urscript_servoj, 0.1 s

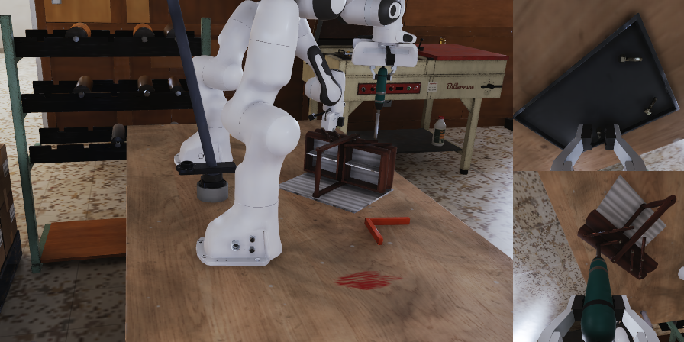R joints 18 9 20 100 -3 72 -36, 546 4 380, 0 0 -100, -97 26 0, 30. L joints -29 38 6 115 -9 27 -53, 612 579 19, 0 0 -100, 61 79 0, 14. Camera -231 -1581 674, 22 91 -34, 98 -22 3
servoj([0.3216, 0.1629, 0.3457, 1.7449, -0.0541, 1.2485, -0.6248]) # right
rq_move(158) # right
servoj([-0.5010, 0.6683, 0.1131, 2.0083, -0.1522, 0.4736, -0.9282]) # left
rq_move(212) # left

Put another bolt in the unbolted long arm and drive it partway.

servoj([0.3213, 0.1630, 0.3454, 1.7502, -0.0534, 1.2419, -0.6246]) # right
rq_move(254) # right
servoj([-0.5005, 0.6732, 0.1123, 2.0064, -0.1528, 0.4706, -0.9278]) # left
